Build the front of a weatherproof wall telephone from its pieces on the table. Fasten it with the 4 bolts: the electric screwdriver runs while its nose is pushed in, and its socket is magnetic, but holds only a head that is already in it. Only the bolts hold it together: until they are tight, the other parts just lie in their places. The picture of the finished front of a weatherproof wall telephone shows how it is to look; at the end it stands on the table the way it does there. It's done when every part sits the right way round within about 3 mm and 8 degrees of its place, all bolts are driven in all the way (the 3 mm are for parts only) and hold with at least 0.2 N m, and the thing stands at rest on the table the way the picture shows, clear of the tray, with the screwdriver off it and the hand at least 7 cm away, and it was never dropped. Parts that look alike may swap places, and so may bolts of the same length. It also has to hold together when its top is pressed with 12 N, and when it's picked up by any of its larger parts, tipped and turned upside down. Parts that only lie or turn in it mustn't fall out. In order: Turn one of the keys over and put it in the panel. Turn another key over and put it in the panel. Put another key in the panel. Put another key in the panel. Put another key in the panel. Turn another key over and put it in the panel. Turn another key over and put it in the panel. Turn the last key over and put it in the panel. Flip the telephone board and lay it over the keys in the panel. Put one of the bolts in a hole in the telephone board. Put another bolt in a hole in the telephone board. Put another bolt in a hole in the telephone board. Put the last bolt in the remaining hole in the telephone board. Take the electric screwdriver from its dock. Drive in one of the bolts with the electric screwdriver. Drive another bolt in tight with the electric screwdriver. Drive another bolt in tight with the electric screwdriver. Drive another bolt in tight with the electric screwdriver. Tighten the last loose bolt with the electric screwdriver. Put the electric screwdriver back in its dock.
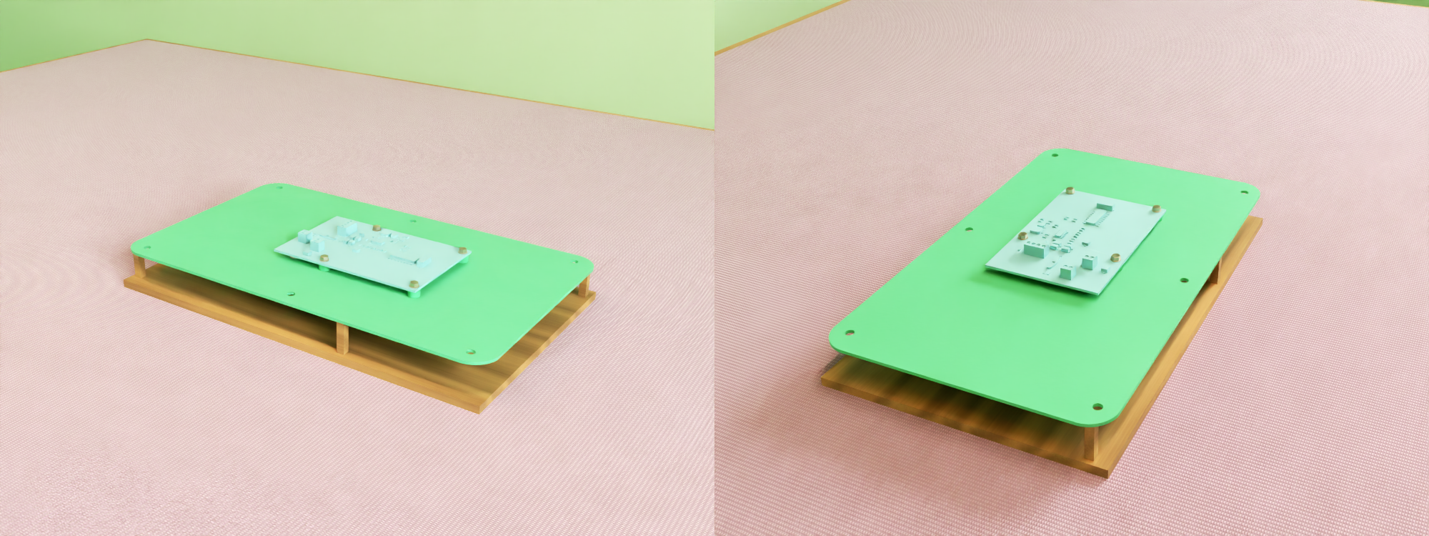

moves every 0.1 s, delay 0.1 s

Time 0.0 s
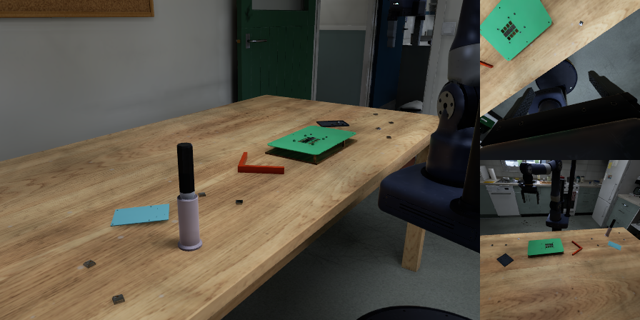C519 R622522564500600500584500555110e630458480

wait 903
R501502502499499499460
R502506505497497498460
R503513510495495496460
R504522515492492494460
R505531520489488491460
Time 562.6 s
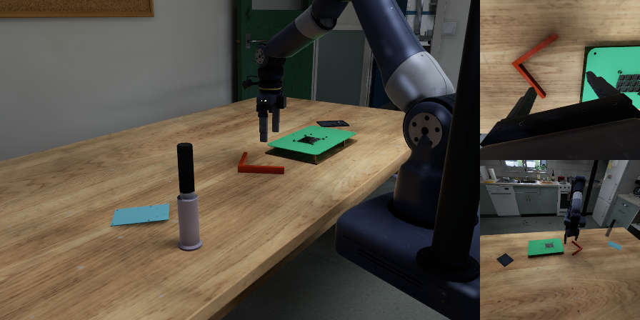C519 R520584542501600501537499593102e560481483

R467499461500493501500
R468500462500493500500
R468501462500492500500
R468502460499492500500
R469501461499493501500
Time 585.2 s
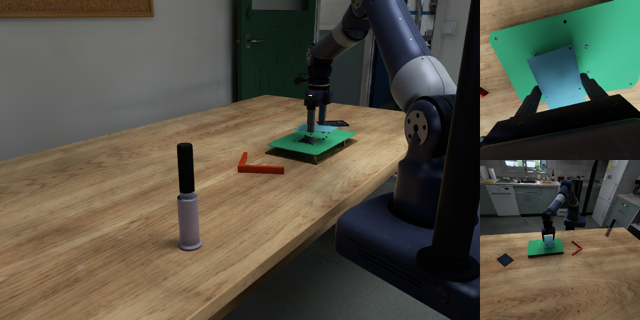C519 R566587577500600500556500583079e581493503

R535506536500505499500
R533509532500503499500
R526512525501502500500
R517513516
R510511509
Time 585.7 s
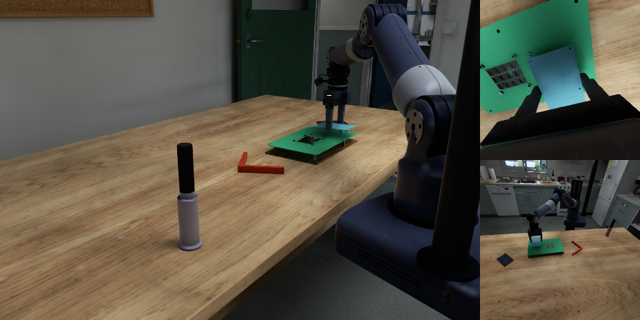C519 R584592594500600500562500578079e589509514

R505508503
R502504500
hold
hold
hold
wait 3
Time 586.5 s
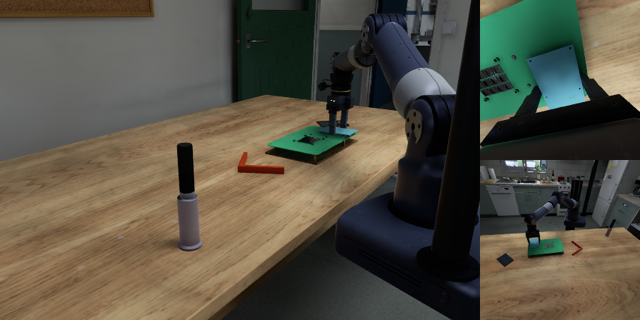C519 R586595595500600500562500578079e589511515

hold
R501500499
R501501499
R501502499
R501502499
R500501499
R500501499
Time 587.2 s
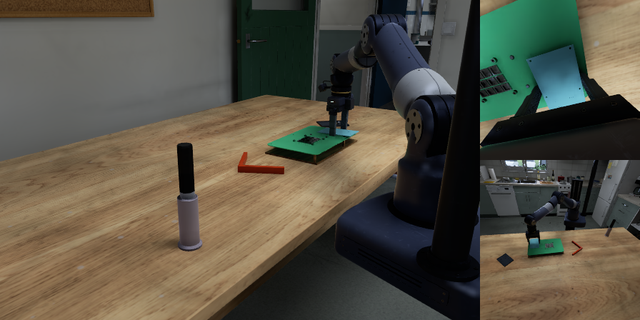C519 R586596595500600500562500578079e589512515

R500499499
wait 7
R500499499500500500515
hold
hold
hold
hold
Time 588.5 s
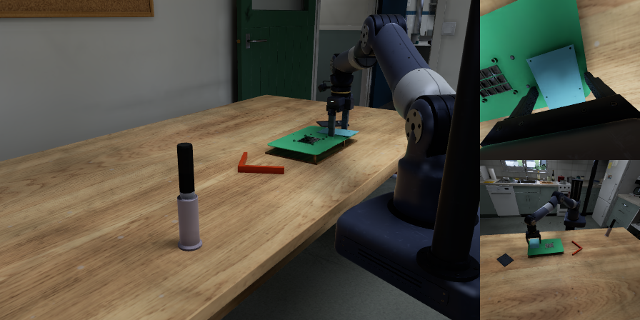C519 R586596595500600500562500578094e589512515

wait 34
R500497499
R500494500
R501490499500501500500
R501488499500503500500
R502486498500510500500
R503486497500519500500
